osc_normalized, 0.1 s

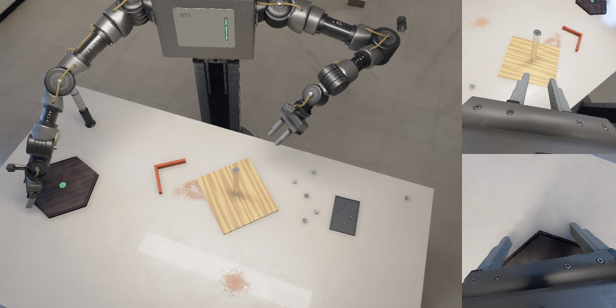R 600 -694 35, 24 -52 -82, -91 -42 0, 110. L 436 268 248, 36 -61 -71, -86 -50 0, 36. Base. Camera 1290 200 1402, -56 -6 -83, -7 100 -3

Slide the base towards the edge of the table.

[-0.009, 0.020, -0.026, 0.000, 0.000, 0.000, -1.00, 0.000, 0.000, 0.000, 0.000, 0.000, 0.000, 0.35, 0.000, 0.000, 0.000]
